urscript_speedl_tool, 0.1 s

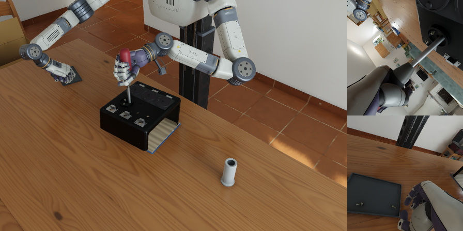R -522 825 1178, -10 98 15, 98 7 21, 4, tips 17 33 107, 18 60 108, 7 43 74, -10 40 66, -21 39 60. L -180 579 826, -21 6 -98, 96 -20 -22, 0, tips 37 -62 103, 20 -35 73, 6 -35 73, -9 -28 70, -20 -27 69. Base. Camera 1611, 0 66 75, 100 0 0

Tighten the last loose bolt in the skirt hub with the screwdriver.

speedl(in_tool([0.000, 0.000, 0.000, 0.00, 0.00, 0.00]), a=5) # right
rq_move(245) # right
set_thumb([0.000, 0.000, 0.000]) # right
set_index([0.000, 0.000, 0.000]) # right
set_middle([0.000, 0.000, 0.000]) # right
set_ring([0.000, 0.000, 0.000]) # right
set_little([0.000, 0.000, 0.000]) # right
speedl(in_tool([-0.019, -0.003, -0.001, 0.00, 0.00, 0.00]), a=5) # left
rq_move(255) # left
set_thumb([0.000, 0.000, 0.000]) # left
set_index([0.000, 0.000, 0.000]) # left
set_middle([0.000, 0.000, 0.000]) # left
set_ring([0.000, 0.000, 0.000]) # left
set_little([0.000, 0.000, 0.000]) # left
set_base([0.000, 0.000, 0.00])
